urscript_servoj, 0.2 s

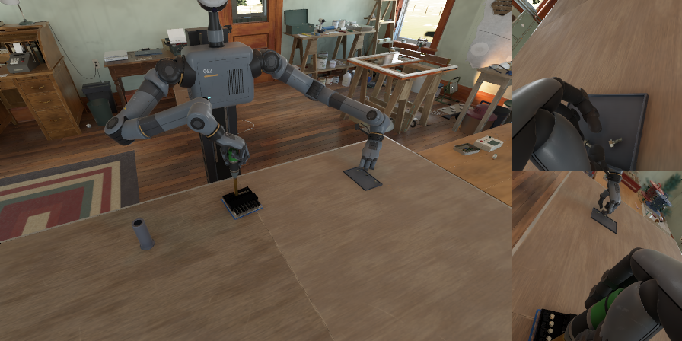R joints 28 54 -32 133 74 -73 -11, 441 -70 188, -1 1 -100, 24 97 1, 26, tips 17 17 124, 24 58 125, 6 60 124, -14 43 56. L joints 7 57 0 74 89 -70 -64, 510 517 24, 0 0 -100, -69 73 0, 5, tips 17 -31 107, 25 -61 109, 6 -44 75, -13 -41 66. Torso joints 646. Base. Camera 1181 -288 722, -74 30 -60, 38 92 -2
servoj([0.4830, 0.9394, -0.5502, 2.3214, 1.2977, -1.2740, -0.1988]) # right
rq_move(187) # right
set_thumb([0.017, 0.017, 0.124]) # right
set_index([0.024, 0.058, 0.125]) # right
set_middle([0.006, 0.060, 0.124]) # right
set_ring([-0.014, 0.043, 0.056]) # right
servoj([0.1276, 0.9946, 0.0023, 1.2965, 1.5553, -1.2189, -1.1183]) # left
rq_move(242) # left
set_thumb([0.017, -0.031, 0.107]) # left
set_index([0.025, -0.061, 0.109]) # left
set_middle([0.006, -0.044, 0.075]) # left
set_ring([-0.013, -0.041, 0.066]) # left
set_torso([0.646])
set_base([0.000, 0.000, 0.0000])

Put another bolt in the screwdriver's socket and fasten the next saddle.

servoj([0.4756, 0.9396, -0.5531, 2.3170, 1.2952, -1.2684, -0.2051]) # right
rq_move(226) # right
set_thumb([0.018, 0.046, 0.116]) # right
set_index([0.024, 0.047, 0.121]) # right
set_middle([0.006, 0.044, 0.115]) # right
set_ring([-0.013, 0.043, 0.056]) # right
servoj([0.1295, 0.9945, 0.0012, 1.2950, 1.5547, -1.2192, -1.1175]) # left
rq_move(243) # left
set_index([0.025, -0.061, 0.108]) # left
set_base([0.000, 0.000, 0.0003])
